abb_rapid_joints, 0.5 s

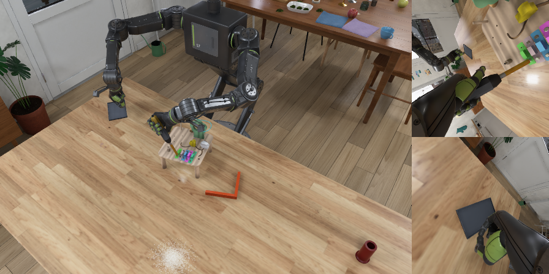R joints 90 35 -108 77 -88 91 -43, 507 -233 817, -14 39 -91, -18 -91 -37, 0, tips 17 39 106, 19 52 108, 7 44 69, -10 41 62, -22 40 56. L joints 71 31 -48 60 96 -73 -134, 679 166 977, 78 -30 -54, 53 78 34, 0, tips 65 -96 79, 21 -30 72, 5 -28 61, -11 -27 55, -27 -34 64. Torso joints 371. Base. Camera 1253 895 1890, -55 -43 -71, -60 80 -2
T_ROB_R: MoveAbsJ [90.2,34.5,-107.8,76.9,-87.7,91.2,-43.0], vmax, fine, tool0;
T_ROB_R: g_MoveTo 0.0;
T_ROB_R: Set_thumb [17.5,39.3,106.5];
T_ROB_R: Set_index [19.2,52.2,107.7];
T_ROB_R: Set_middle [6.6,43.7,68.8];
T_ROB_R: Set_ring [-9.8,41.2,61.7];
T_ROB_R: Set_little [-21.6,39.8,55.9];
T_ROB_L: MoveAbsJ [71.5,31.0,-48.1,60.2,95.8,-72.8,-134.0], vmax, fine, tool0;
T_ROB_L: g_MoveTo 0.0;
T_ROB_L: Set_thumb [65.1,-95.6,79.1];
T_ROB_L: Set_index [20.7,-30.4,72.4];
T_ROB_L: Set_middle [5.3,-28.1,60.9];
T_ROB_L: Set_ring [-11.4,-27.1,54.9];
T_ROB_L: Set_little [-27.1,-34.2,63.6];
Set_torso [370.6];
Set_base [0.0,0.0,0.0];

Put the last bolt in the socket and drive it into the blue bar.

T_ROB_R: MoveAbsJ [87.8,35.5,-101.3,68.0,-71.8,96.6,-41.8], vmax, fine, tool0;
T_ROB_R: Set_thumb [17.6,41.2,105.5];
T_ROB_R: Set_index [19.4,50.1,105.8];
T_ROB_R: Set_middle [6.6,43.7,68.1];
T_ROB_R: Set_ring [-9.8,41.2,61.9];
T_ROB_R: Set_little [-20.8,39.5,55.6];
T_ROB_L: MoveAbsJ [76.1,30.8,-46.8,63.9,102.0,-77.4,-131.3], vmax, fine, tool0;
T_ROB_L: Set_thumb [63.5,-96.0,79.5];
T_ROB_L: Set_index [20.9,-30.2,68.1];
T_ROB_L: Set_middle [5.2,-29.6,59.6];
T_ROB_L: Set_ring [-11.8,-28.5,52.2];
T_ROB_L: Set_little [-27.2,-34.5,62.2];
Set_torso [366.2];
Set_base [-0.1,0.0,0.0];
